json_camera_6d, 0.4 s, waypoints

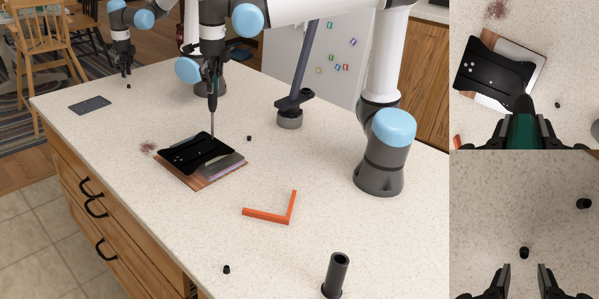R -437 -349 1702, 0 82 57, 34 -53 78, 32. L -38 -205 1193, -1 82 57, 41 -52 75, 28. Camera 761, 1 -82 -57
{"right": {"position": [-0.437, -0.349, 1.702], "rotation": [-0.942, -0.192, 0.275, 0.335, -0.533, 0.777], "gripper": 0.032}, "left": {"position": [-0.038, -0.205, 1.193], "rotation": [-0.913, -0.239, 0.330, 0.408, -0.516, 0.753], "gripper": 0.028}}

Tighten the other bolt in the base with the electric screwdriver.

{"right": {"position": [-0.437, -0.349, 1.701], "rotation": [-0.942, -0.188, 0.277, 0.335, -0.532, 0.778], "gripper": 0.032}, "left": {"position": [-0.038, -0.199, 1.198], "rotation": [-0.913, -0.240, 0.330, 0.407, -0.514, 0.755], "gripper": 0.000}}
